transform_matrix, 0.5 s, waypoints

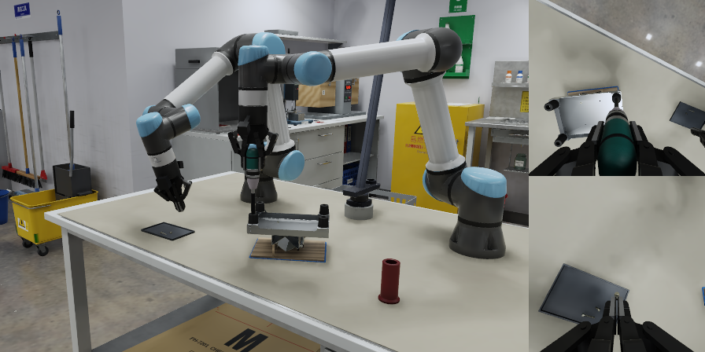R 529 -344 95, -32 5 -95, -43 88 19, 2. L 523 -39 270, 0 -1 -100, 43 -90 1, 35. Camera 1437 778 503, -74 -63 -22, -65 76 0
right matrix: -0.841 -0.434 -0.322 0.529 -0.472 0.880 0.047 -0.344 0.264 0.191 -0.945 0.095; gripper: 0.002
left matrix: 0.901 0.433 0.000 0.523 0.433 -0.901 -0.006 -0.039 -0.003 0.006 -1.000 0.270; gripper: 0.035

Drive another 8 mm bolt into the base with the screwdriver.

right matrix: -0.851 -0.101 -0.515 0.510 -0.212 0.964 0.162 -0.309 0.480 0.247 -0.841 0.119; gripper: 0.000
left matrix: 0.901 0.433 0.002 0.522 0.433 -0.901 -0.009 -0.037 -0.002 0.009 -1.000 0.269; gripper: 0.025
